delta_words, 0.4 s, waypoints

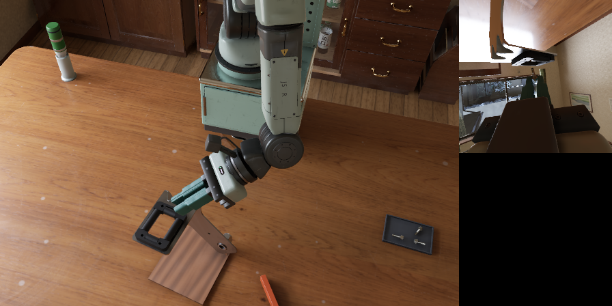R -86 755 505, -82 51 -26, 33 5 -94, 11. Camera 1002, 1 77 64, 100 -1 0

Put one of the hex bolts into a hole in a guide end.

R left 8 down 4 away 5 close 10
